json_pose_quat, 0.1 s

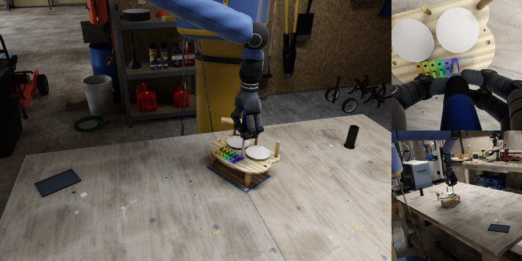R 622 234 194, 7 -1 -100, 74 67 4, 10, tips 0 -19 157, 15 14 159, -15 13 159. Base. Camera 1640 344 793, -83 -24 -50, -28 96 0
{"arm": {"position": [0.622, 0.234, 0.194], "rotation": [0.034, 0.407, 0.913, 0.009], "gripper": 0.010, "thumb": [0.000, -0.019, 0.157], "index": [0.015, 0.014, 0.159], "middle": [-0.015, 0.013, 0.159]}, "base": [0.000, 0.000, 0.000]}

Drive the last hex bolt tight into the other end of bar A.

{"arm": {"position": [0.622, 0.234, 0.193], "gripper": 0.001, "thumb": [0.000, -0.005, 0.150], "index": [0.015, 0.001, 0.152], "middle": [-0.015, 0.002, 0.153]}}
